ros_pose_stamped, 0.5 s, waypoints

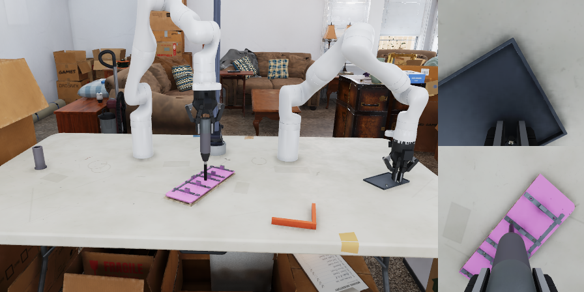R 406 -12 243, -1 0 -100, 20 -98 0, 38. L 293 719 28, 0 0 -100, -1 100 0, 10. Camera 1581 92 585, -94 -4 -33, -5 100 0
right_pose: {position: {x: 0.4065, y: -0.0120, z: 0.2429}, orientation: {x: -0.995, y: -0.101, z: 0.004, w: 0.001}}
right_gripper: {position: 0.0379}
left_pose: {position: {x: 0.2928, y: 0.7187, z: 0.0282}, orientation: {x: 0.007, y: -1.000, z: 0.000, w: 0.000}}
left_gripper: {position: 0.0104}

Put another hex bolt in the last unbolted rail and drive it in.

right_pose: {position: {x: 0.4067, y: -0.0119, z: 0.2437}, orientation: {x: -0.995, y: -0.100, z: 0.002, w: 0.002}}
right_gripper: {position: 0.0284}
left_pose: {position: {x: 0.2922, y: 0.7188, z: 0.0271}, orientation: {x: 0.005, y: -1.000, z: 0.002, w: 0.000}}
left_gripper: {position: 0.0076}
